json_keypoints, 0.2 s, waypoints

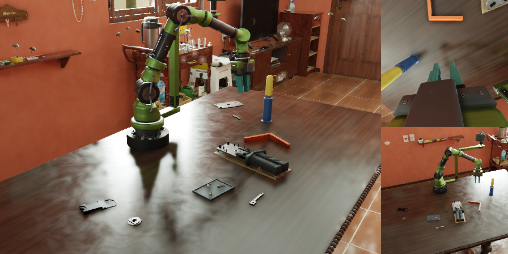R 230 360 179, 13 -5 -99, -34 -94 1, 25. Camera 1021 -1156 658, -54 76 -36, 82 58 1
{"arm": {"points": [215.2, 365.8, 297.5, 238.1, 381.0, 178.5, 222.8, 338.1, 178.8]}}

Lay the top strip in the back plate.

{"arm": {"points": [191.7, 397.7, 260.5, 217.4, 408.2, 141.9, 200.3, 369.9, 142.2]}}
